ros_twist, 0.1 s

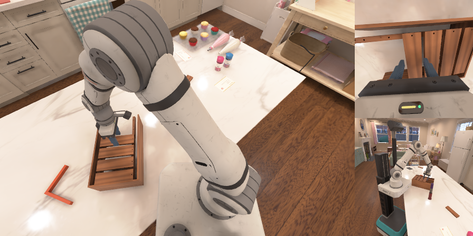R 283 422 126, -18 -2 -98, -97 -14 18, 50. Base. Head 0 58. Camera -7 150 759, 53 0 -85, 0 -100 0

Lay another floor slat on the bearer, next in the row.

twist: {linear: {x: 0.070, y: -0.049, z: 0.077}, angular: {x: 0.00, y: -0.05, z: 0.16}}
gripper: {position: 0.055}
cmd_vel: {linear: {x: 0.000, y: 0.000}, angular: {z: 0.00}}
head: {pan: 0.00, tilt: 0.00}
